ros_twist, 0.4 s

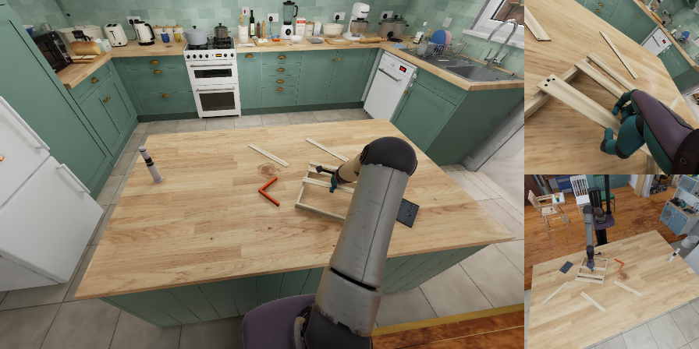R 633 -281 40, 1 3 -100, 89 -45 0, 16, tips 17 25 107, 18 67 108, 6 45 63, -10 43 56, -22 41 51. Base. Camera 23 141 789, 70 -9 -71, -13 -99 0

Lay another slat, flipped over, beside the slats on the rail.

twist: {linear: {x: 0.000, y: 0.001, z: -0.018}, angular: {x: 0.00, y: 0.00, z: 0.00}}
gripper: {position: 0.001}
thumb: {thumb_x: 0.000, thumb_y: 0.000, thumb_z: 0.000}
index: {index_x: 0.000, index_y: 0.000, index_z: 0.000}
middle: {middle_x: 0.000, middle_y: 0.000, middle_z: 0.000}
ring: {ring_x: 0.000, ring_y: 0.000, ring_z: 0.000}
little: {little_x: 0.000, little_y: 0.000, little_z: 0.000}
cmd_vel: {linear: {x: 0.000, y: 0.000}, angular: {z: 0.000}}
